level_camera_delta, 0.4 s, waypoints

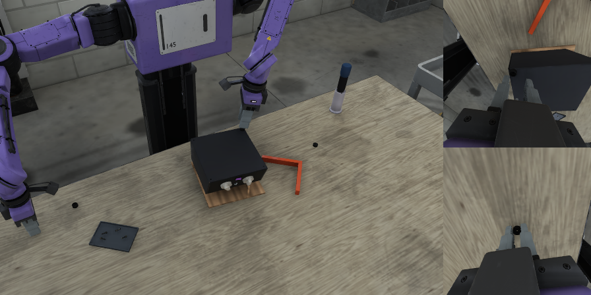R -508 894 635, 0 100 0, -50 0 87, 16. L 75 761 943, -17 99 -1, 5 0 -100, 30. Base. Camera 919, 1 68 73, 100 -1 0

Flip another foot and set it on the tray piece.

R558468517509500484484 L501476457490478569496 B500500500
